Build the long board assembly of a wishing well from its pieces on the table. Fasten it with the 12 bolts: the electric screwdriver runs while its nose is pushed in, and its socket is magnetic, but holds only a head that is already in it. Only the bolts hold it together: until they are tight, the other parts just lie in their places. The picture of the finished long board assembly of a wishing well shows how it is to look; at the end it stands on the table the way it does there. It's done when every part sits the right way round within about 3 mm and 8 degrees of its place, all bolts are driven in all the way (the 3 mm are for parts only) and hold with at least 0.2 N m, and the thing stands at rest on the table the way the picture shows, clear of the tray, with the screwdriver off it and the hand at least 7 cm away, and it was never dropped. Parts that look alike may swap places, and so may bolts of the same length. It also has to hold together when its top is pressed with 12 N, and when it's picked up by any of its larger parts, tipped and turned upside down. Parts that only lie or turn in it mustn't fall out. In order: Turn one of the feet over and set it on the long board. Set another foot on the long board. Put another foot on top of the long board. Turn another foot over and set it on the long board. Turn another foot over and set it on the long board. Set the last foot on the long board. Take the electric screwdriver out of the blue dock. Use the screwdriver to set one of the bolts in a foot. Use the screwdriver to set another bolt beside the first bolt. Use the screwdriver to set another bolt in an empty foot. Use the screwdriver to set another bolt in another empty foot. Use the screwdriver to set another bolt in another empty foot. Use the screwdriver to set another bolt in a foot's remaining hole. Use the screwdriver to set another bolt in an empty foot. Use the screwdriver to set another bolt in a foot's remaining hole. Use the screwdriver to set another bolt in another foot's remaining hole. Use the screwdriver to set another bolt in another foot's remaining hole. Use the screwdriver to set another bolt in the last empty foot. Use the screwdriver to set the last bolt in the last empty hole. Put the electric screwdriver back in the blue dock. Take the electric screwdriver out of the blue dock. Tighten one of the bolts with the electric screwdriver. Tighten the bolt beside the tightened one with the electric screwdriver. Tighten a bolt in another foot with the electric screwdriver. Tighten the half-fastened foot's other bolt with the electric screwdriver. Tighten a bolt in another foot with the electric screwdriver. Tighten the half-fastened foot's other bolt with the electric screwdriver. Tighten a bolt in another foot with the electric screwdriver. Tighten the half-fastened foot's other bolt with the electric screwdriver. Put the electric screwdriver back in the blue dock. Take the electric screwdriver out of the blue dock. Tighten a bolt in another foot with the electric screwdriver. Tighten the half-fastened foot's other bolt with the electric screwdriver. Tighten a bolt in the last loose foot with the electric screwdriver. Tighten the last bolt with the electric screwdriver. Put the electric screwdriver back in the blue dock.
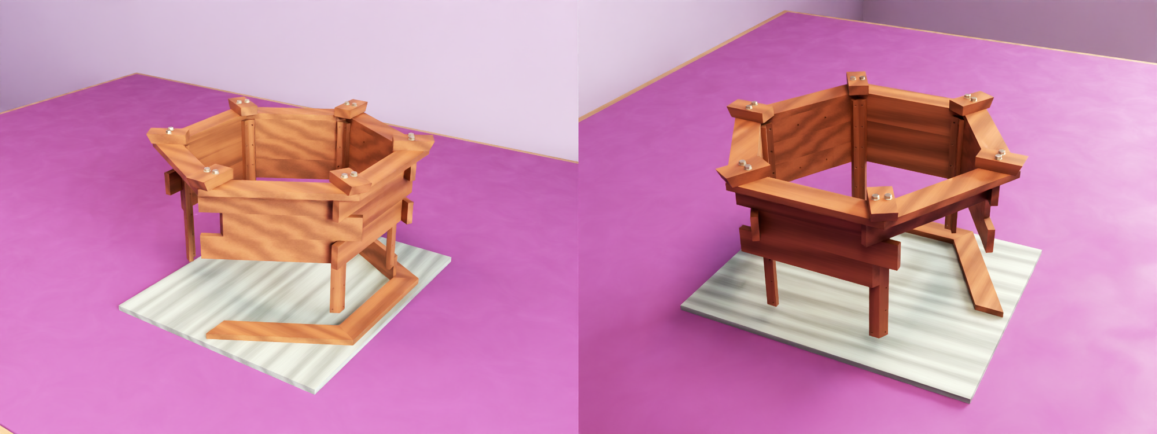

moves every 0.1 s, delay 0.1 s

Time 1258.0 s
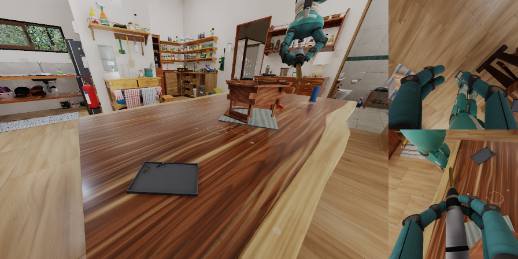C526 R577492361472578444416508554020t500481645i512517646m488518646e597440319 L351485189500600500520500598033t500526646i512476647m488476646e398447134 E456525

B500490483
B500496493
hold
hold
hold
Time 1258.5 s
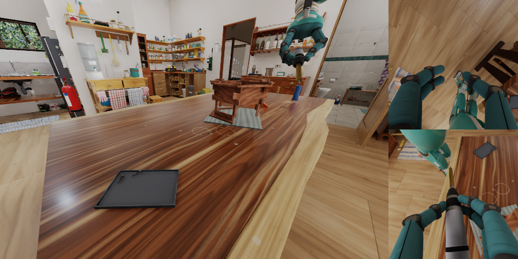C526 R577491361472578444416508554020t500481645i512517646m488518646e597440319 L351485189500600500520500598033t500526646i512476647m488476646e398447134 E456525

hold
hold
hold
hold
hold
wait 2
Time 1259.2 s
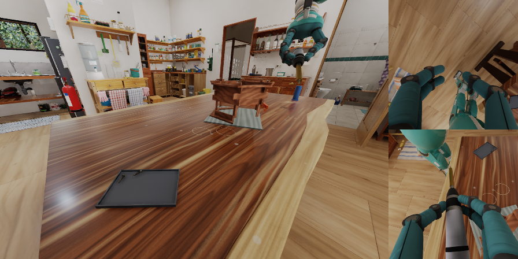C526 R577491361472578444416508553020t500481645i512517646m488518646e597440319 L351485189500600500520500598033t500526646i512476647m488476646e398447134 E456525

hold
hold
hold
hold
hold
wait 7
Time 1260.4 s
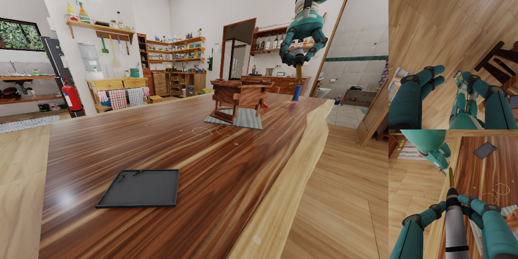C526 R577491361472578444416508553020t500481645i512517646m488518646e597440319 L351485189500600500520500598033t500526646i512476647m488476646e398447134 E456525

hold
hold
hold
hold
hold
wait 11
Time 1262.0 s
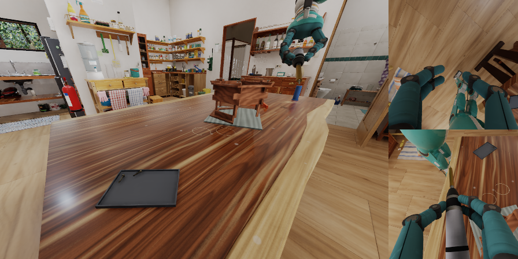C526 R577491361472578444416508553020t500481645i512517646m488518646e597440319 L351485189500600500520500598033t500526646i512476647m488476646e398447134 E456525

hold
hold
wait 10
R500499500
R499494501501500500500
R498488501502500499500
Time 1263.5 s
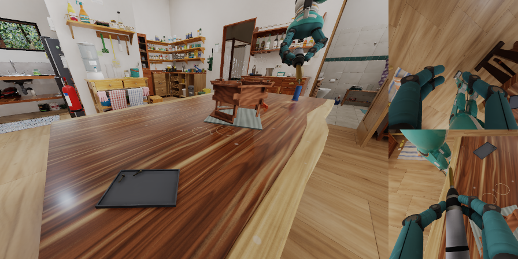C526 R577491361472578444416508553020t500481645i512517646m488518646e597440319 L351485189500600500520500598033t500526646i512476647m488476646e398447134 E456525

R498485501502500499500e498492498
R497484502503499498500e494489498
R489477510509498495500
R479470517516497492500
R479473516516497492500
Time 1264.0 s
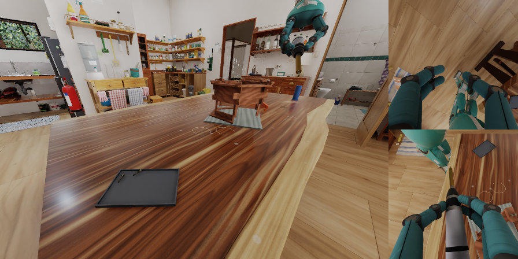C526 R574483363477583450415508553020t500481645i512517646m488518646e596436318 L351485189501600500520500598033t500526646i512476647m488476646e398446134 E456525

R485486511510498494500
R488492509507498496500
R489492508507498497500
R488491508508498497500
R488492508508498497500e497502504
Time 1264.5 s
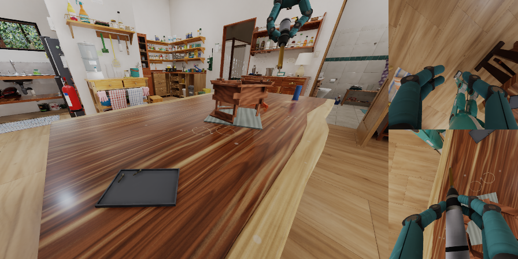C526 R566474370488594468414506550020t500481645i512517646m488518646e595437319 L351485189500600500520500598033t500526646i512476647m488476646e398446134 E456525

R489493508507498497500e496497502
R490493508507498497500e493485497
R487493509508497497500
R485493509508496497500
R485492509509496497500
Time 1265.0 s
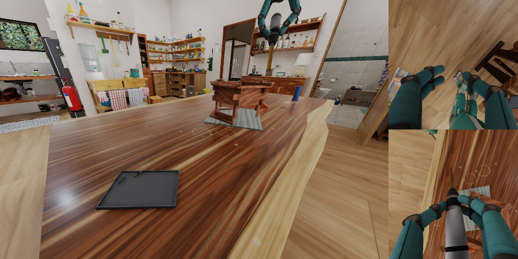C526 R560472375495598481412505547020t500481645i512516646m488518646e592433319 L351486189500600500520500598033t500526646i512476647m488476646e398447134 E456525

R487493509508497497500
R487492510508497497500
R478490516513493496500
R466487523520488495500
R461487528523485495500t500524489
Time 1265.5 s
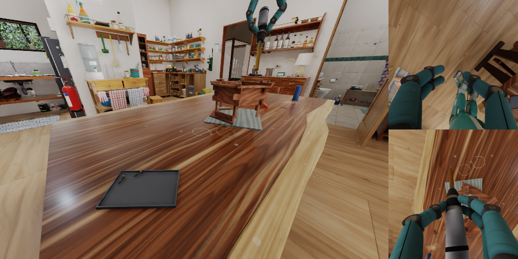C526 R551468381502600499408502540020t500481645i512516646m488518646e585424317 L351486189500600500520500598033t500526646i512476647m488476646e398447134 E456525

R463490532523483496500e482491499
R467494535520480498500
R470497537518478499500
R475497537515479501500
R480500536512480502500
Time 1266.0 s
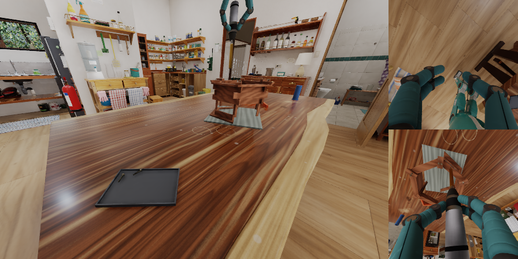C526 R532463400501593538400498507020t500481645i512516646m488518646e574418317 L351485189500600500520500598033t500526646i512476647m488476646e398446134 E456525

R485503531509482502500
R489507525506485502500
R494510516503491501500
R498512507502496501500
R499508502
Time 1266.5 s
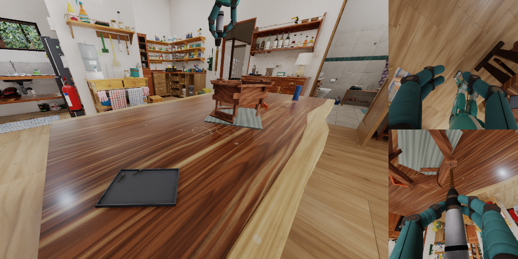C526 R523466414486587548403497478020t500481645i512516646m488518646e569422322 L351485189500600500520500598033t500526646i512476647m488476646e398446134 E456525

hold
hold
hold
hold
hold
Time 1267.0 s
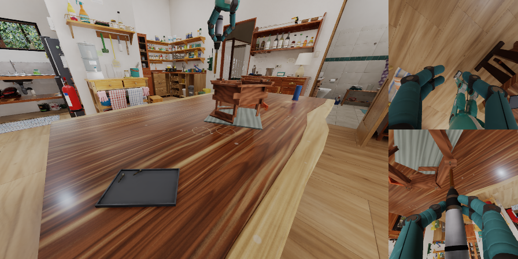C526 R523468415485586549403496476020t500481645i512516646m488518646e570423322 L351485189500600500520500598033t500526646i512476647m488476646e398446134 E456525

hold
hold
hold
hold
hold
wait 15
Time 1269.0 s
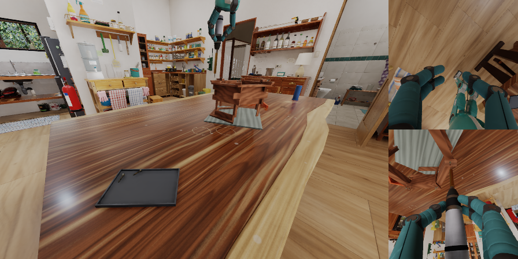C526 R523468415485586549403496476020t500481645i512516646m488518646e570423322 L351485189500600500520500598033t500526646i512476647m488476646e398446134 E456525

hold
hold
hold
hold
hold
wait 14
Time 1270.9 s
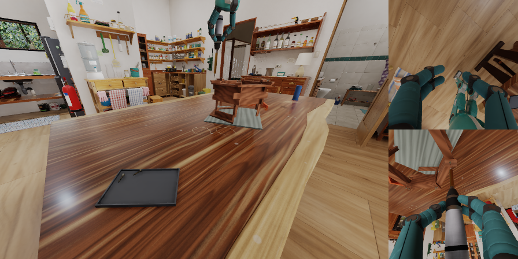C526 R523468415485586549403496476020t500481645i512516646m488518646e570423322 L351485189500600500520500598033t500526646i512476647m488476646e398446134 E456525

hold
hold
hold
hold
hold
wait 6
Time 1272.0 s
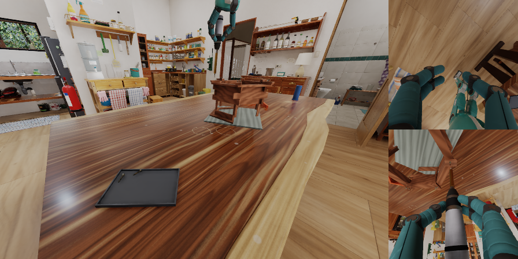C526 R523468415485586549403496476020t500481645i512516646m488518646e570423322 L351485189500600500520500598033t500526646i512476647m488476646e398446134 E456525

hold
hold
hold
hold
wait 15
R501500499
